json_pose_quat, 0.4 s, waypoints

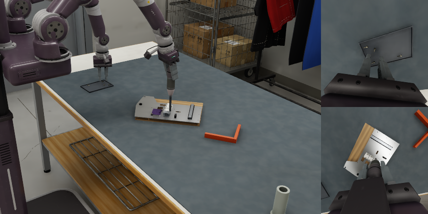R 570 -238 199, 26 -4 -97, -9 -100 1, 36. L 483 242 38, 1 5 -100, -91 42 1, 24. Base. Camera -430 -1482 845, 54 71 -45, 80 -59 2
{"right": {"position": [0.570, -0.238, 0.199], "rotation": [0.013, 0.990, -0.046, 0.130], "gripper": 0.036}, "left": {"position": [0.483, 0.242, 0.038], "rotation": [0.019, -0.538, 0.843, 0.017], "gripper": 0.024}, "base": [0.000, 0.000, 0.000]}

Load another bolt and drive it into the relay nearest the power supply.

{"right": {"position": [0.570, -0.239, 0.194], "rotation": [0.006, 0.991, -0.044, 0.129], "gripper": 0.026}, "left": {"position": [0.483, 0.242, 0.037], "rotation": [0.018, -0.538, 0.843, 0.018]}}
